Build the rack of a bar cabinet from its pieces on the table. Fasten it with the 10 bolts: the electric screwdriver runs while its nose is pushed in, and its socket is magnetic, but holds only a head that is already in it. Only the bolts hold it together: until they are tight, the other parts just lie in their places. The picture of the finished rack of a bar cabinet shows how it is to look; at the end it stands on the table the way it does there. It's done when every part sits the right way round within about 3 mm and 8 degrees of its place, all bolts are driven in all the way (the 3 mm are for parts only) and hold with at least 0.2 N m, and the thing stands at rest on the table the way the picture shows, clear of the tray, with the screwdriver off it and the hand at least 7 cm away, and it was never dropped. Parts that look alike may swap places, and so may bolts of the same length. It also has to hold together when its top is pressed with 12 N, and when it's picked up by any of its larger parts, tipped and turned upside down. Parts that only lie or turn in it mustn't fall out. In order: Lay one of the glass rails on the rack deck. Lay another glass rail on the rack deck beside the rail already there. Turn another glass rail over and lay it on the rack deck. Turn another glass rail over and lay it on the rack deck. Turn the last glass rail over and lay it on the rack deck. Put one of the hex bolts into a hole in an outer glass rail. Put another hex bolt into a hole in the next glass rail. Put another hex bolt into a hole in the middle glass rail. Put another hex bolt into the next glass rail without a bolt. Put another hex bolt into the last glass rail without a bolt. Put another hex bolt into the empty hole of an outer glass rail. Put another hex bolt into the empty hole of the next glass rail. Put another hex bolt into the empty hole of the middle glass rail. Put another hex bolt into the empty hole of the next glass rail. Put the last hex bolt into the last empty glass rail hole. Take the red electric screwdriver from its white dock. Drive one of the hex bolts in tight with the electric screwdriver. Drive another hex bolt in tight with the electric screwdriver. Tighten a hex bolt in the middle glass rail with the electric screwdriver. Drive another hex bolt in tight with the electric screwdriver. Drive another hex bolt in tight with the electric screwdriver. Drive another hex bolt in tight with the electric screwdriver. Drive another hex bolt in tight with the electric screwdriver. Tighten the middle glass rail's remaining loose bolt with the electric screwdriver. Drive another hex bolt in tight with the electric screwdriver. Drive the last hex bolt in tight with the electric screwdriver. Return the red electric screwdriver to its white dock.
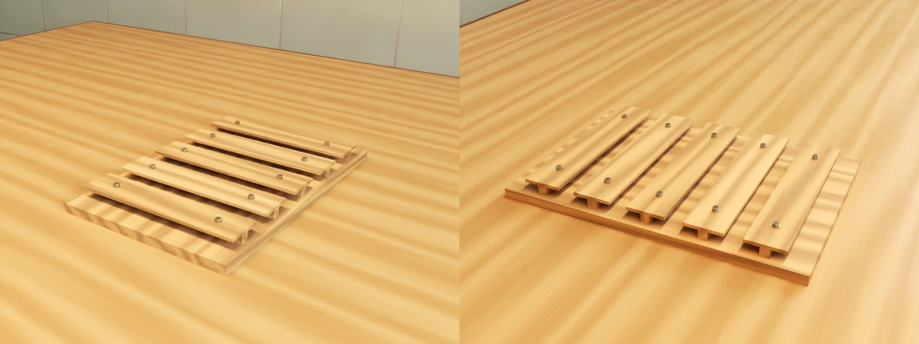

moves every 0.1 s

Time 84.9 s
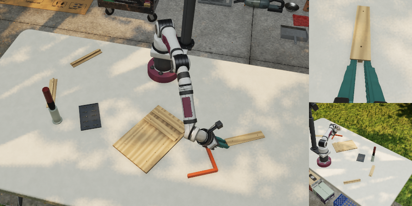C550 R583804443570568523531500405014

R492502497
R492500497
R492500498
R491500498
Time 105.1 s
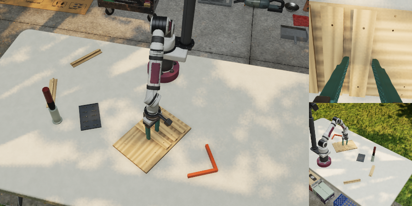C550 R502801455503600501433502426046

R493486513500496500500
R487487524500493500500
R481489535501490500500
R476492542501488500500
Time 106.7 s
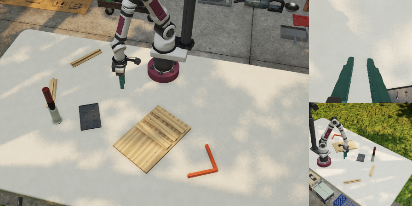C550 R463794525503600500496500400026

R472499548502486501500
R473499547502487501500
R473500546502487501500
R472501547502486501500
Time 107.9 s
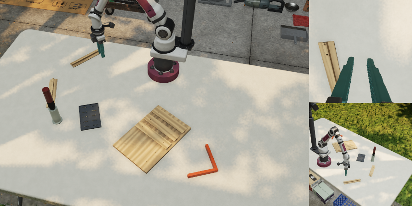C550 R430795583501600501552500414026

R477507543501488500500
R480508537502489501500
R483509530502491501500
R488509521501494501500
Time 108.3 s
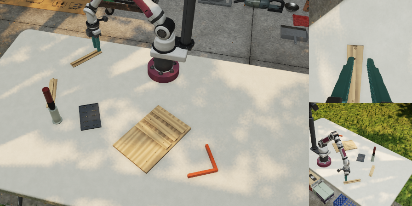C550 R423798596502600501562500422026

R493509512501497501500
R497507506
R498503502
hold
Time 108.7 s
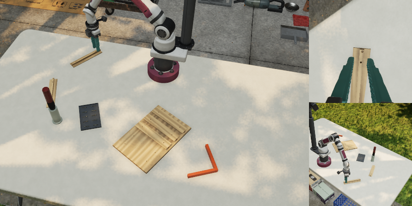C550 R422801599501600502565501424026

hold
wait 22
R500501500
R500504500
R500507499
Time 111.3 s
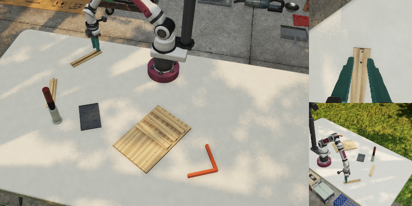C550 R421802599501600502565501424026

R501508499
R501508500
R501507500
R500505500
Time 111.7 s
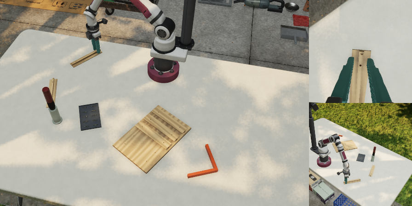C550 R422805599501600502564501424026

R500503500
hold
hold
R500500500500500500474
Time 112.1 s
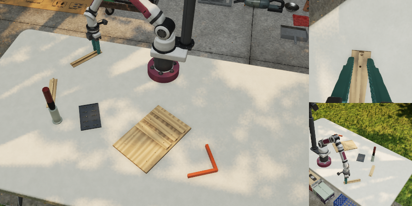C550 R422806599501600502564501424026

hold
hold
hold
hold
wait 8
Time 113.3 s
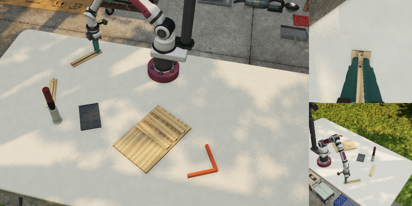C550 R422806599501600502564501424009

R500497500
R501491501501499499500
R503485503504498498500
R504478507509497495500
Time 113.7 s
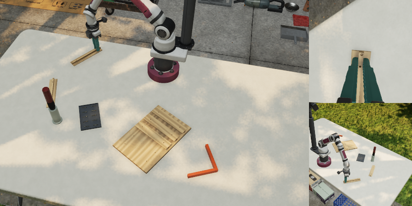C550 R423801600502600506566503425009

R505474510514496493500
R506472511517495491500
R506472510517495491500
R506473509517495491500
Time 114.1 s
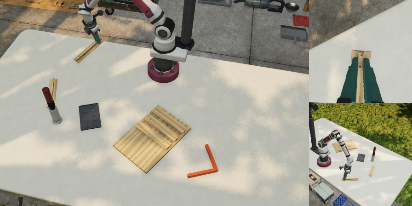C550 R425789604513595529572511432009

R505474507518494491500
R504476505518494491500
R502476503518495491500
R502477502517495491500
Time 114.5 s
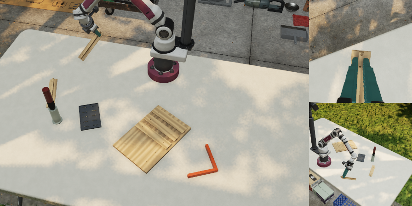C550 R426779605520583553579518441009

R503478500517495490500
R502479499518495490500
R501481497518495491500
R501483495517494491500
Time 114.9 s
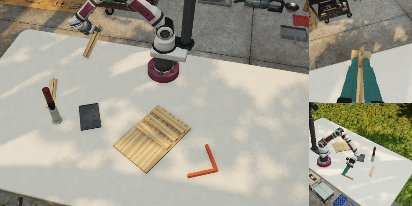C550 R427772605525567570585520451009

R500484494517494491500
R500486493517495491500
R500488491518495491500
R501489490518495491500
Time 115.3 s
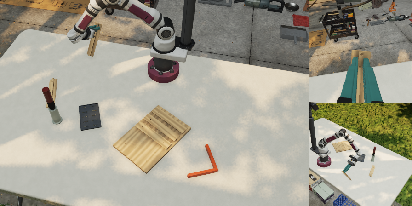C550 R427765601525541588592519465009

R501490489517494491500
R501492488517494491500
R501494487517495491500
R501496486517495492500
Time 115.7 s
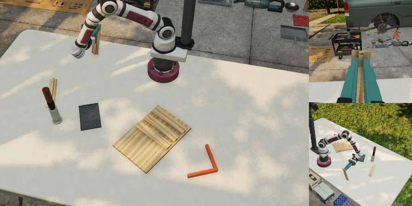C550 R427762595522515596596514476009

R501498486517495492500
R501501486517495491500
R501503486517495491500
R502505486516495492500
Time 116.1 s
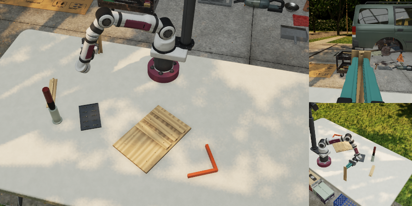C550 R428763589514488598599506487009

R503507487515495493500
R502507490512496494500
R501507494508497496500
R501506497504499498500
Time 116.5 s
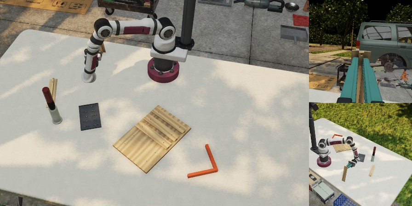C550 R428766586508473596600501492009

R500505500
hold
hold
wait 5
R500501497498500500514
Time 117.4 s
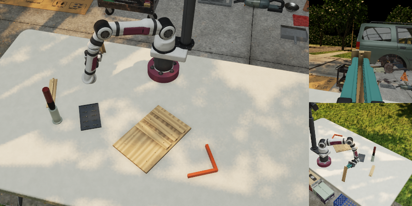C550 R428767585508472596600500492009

R500503490495500500505
R499506481490500501500
R497508474486500501500
R497511471483500501500
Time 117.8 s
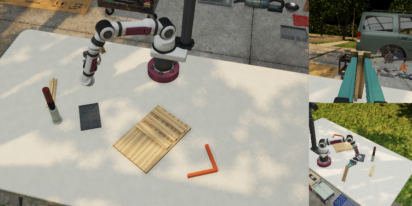C550 R428770577508487599600500492014

R497514471481500502500
R498516472481500502500
R498519472481500501500
R498521473481500501500
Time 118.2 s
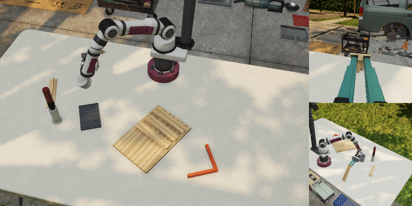C550 R427777565507514599600500493014

R498523474481500502500
R499525476481500502500
R499527479481500502500
R499529482481500501500
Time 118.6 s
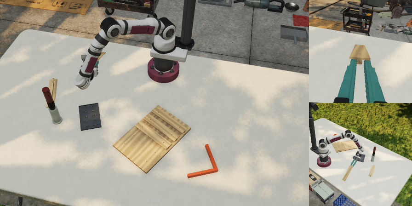C550 R426786556507537593600501493014

R499531483481500501500
R499533485481501501500
R498532487482501502500
R498528490484500502500
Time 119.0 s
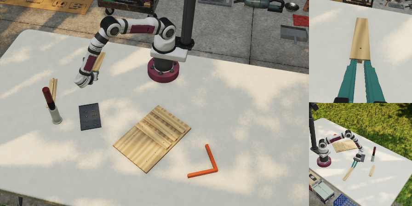C550 R426799550506559580600501492014

R499520493488500501500
R499512494493500500500
R499505492
R499501490
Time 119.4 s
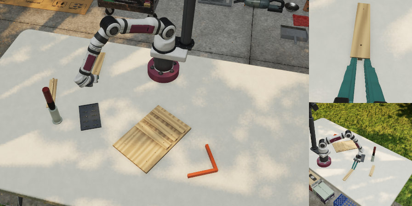C550 R425805546506568573600501492014

R499499490499500500500
R500499491
R499500492
R499500494
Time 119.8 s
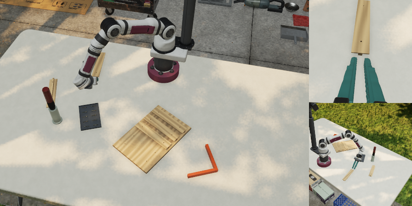C550 R425805543506568573600501492014

hold
hold
hold
R500500500
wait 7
R500498500
R500492500
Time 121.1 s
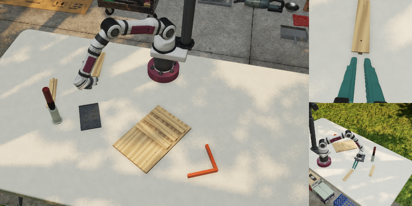C550 R425804542506568573600501492014

R500486502499500500500
R500482508494500501500
R501483515488500501540
R503488520484500501500
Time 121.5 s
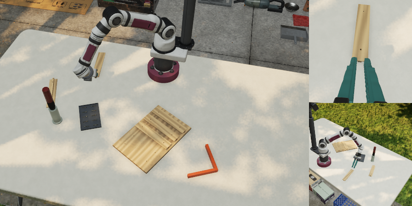C550 R425797547504577564600501492015

R503493523482500501500
R502496524481500501500
R502498524481500501500
R503499524481501501500
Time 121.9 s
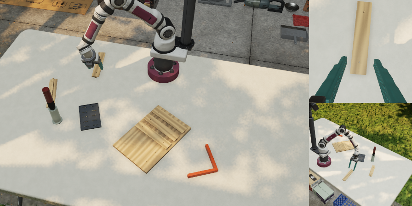C550 R426796557503591540600501492054

R503501524481501501500
R502503524480500501500
R502506523481500502500
R502508521483500502500
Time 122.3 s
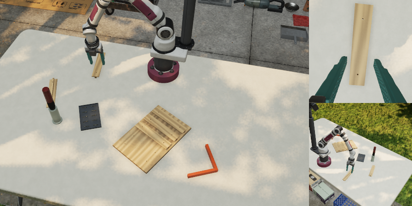C550 R427798567500599513600501491054

R501510518486500502500
R500511511492500501500
R500510505497500500500
hold
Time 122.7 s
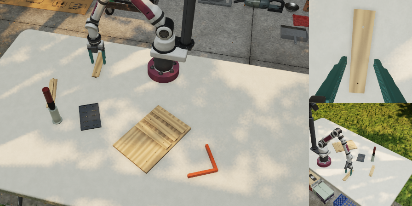C550 R427802572499600502600501491054

hold
R500500500500500500500
hold
hold
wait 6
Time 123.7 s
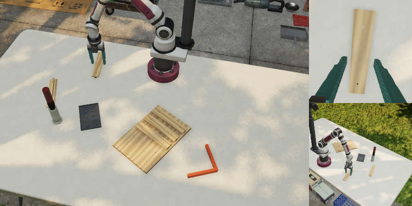C550 R427802572499600502600501491054

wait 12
R500502500
R500505501
R499506501
R499507501
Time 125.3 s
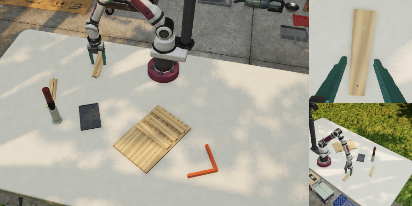C550 R427804572500600502600501491054

R499506501
R500505501
R500503500
hold
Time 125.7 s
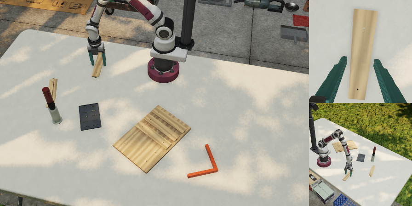C550 R427806572500600502600501491054

hold
R500500500500500500460
R500500500500500500460
R500500500500500500460
R500500500500500500460
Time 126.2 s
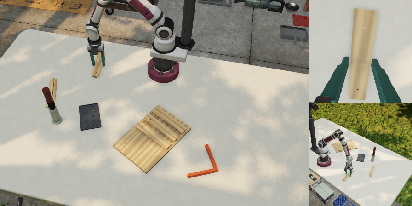C550 R427806572499600502600501491039

R500500500500500500490
R500500500500500500490
R500500500500500500490
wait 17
R500497499
R502491498500499500500
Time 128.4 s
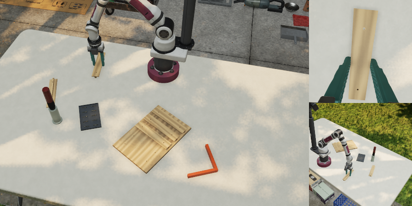C550 R427805572499600502600501491038

R506487490500497500500
R512488479500495500500
R517490467500493500500
R521492459499492499500
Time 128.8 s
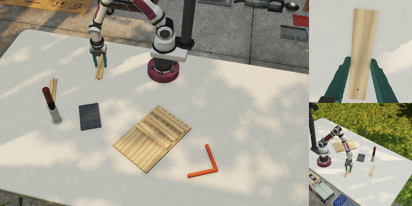C550 R431800564498600503600502497038

R522493454499491499500
R524495452499490499500
R525495451498490499500
R526494451498490499500
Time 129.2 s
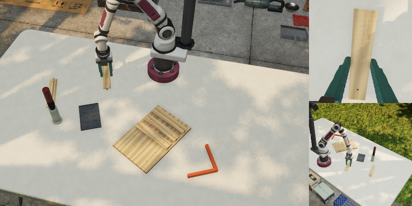C550 R442797542498600503599501513038

R525495452498490499500
R525497452498490499500
R525499452498490499500
R525499452499490499500
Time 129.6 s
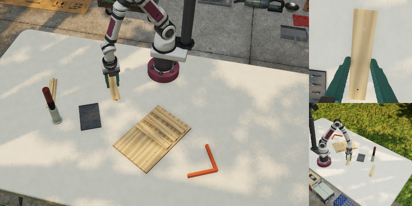C550 R452796522498600503596501527038

R525500452499490499500
R525500452498490499500
R525499452498490499500
R524498452498490499500
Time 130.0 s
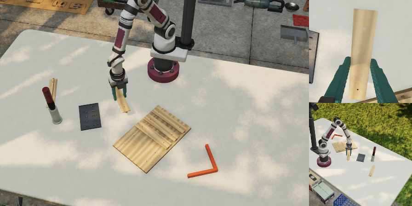C550 R462796502497600503591501541038

R524499452499490499500
R524499453499490499500
R524499453498490499500
R525499452498490499500
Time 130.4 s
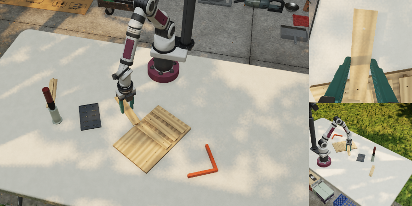C550 R472795483497600502585501553038

R525500451499490499500
R524501452499490499500
R524502452499490499500
R524504452498490499500
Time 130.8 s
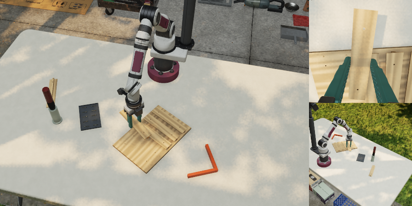C550 R482796463497600502576501565038

R522504454498491499500
R520504459498492499500
R517503466499493500500
R513504474499495500500
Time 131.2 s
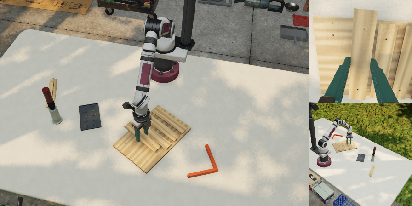C550 R490797447497600501569501573038

R509506483499497500500
R504508492499498499500
R502509497
R500509499
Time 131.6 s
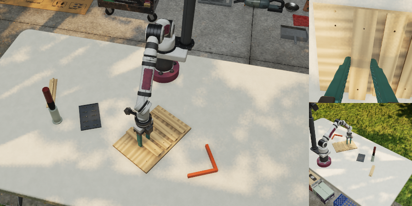C550 R491800444498600501567501574038

R500507500
hold
hold
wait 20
R500501500500500501500
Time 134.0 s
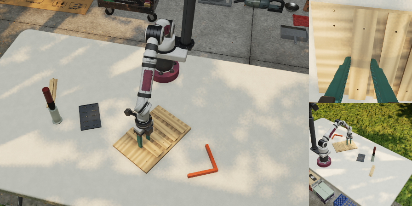C550 R491802444498600500567501574038

R501503500
R501504500
R500503501499500500500
R500503501
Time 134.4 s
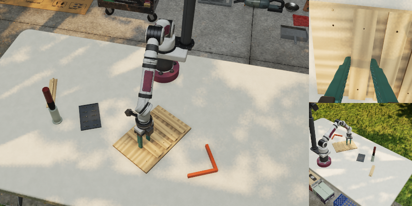C550 R492803444497600500567502574038

R500503500
R500503500
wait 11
R500502500500500500514
R500501500500500500508
hold
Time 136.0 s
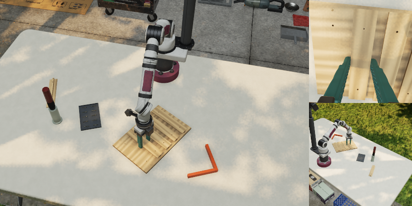C550 R492803444497600500567502574045

hold
hold
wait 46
R500496500
R500490500
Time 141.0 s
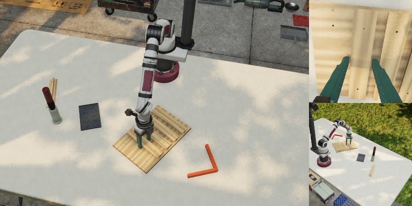C550 R492802444497600500567502574046

R495485503500502500500
R487485508500507500500
R477487514499512500500
R468491519499516501500
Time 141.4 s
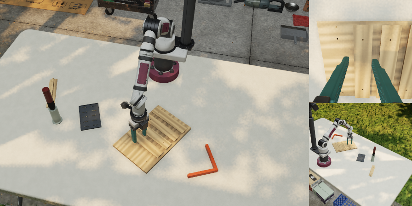C550 R485796449497600498575503566046

R465493521499518501500
R465495522499519501500
R465496522499519501500
R465497522499519501534
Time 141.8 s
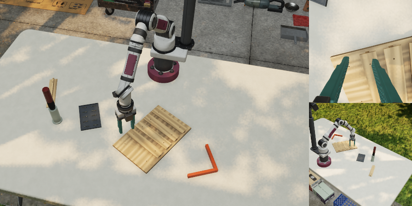C550 R470794458496600497590505543046

R465497522499519501500
R465497521499519501500
R464497521499519501500
R464499522499519501500
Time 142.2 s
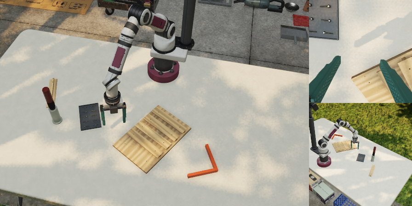C550 R456793467495600496598506516080

R464500523499519501500
R464500522499519501500
R463500522499519501500
R462500523499519501500
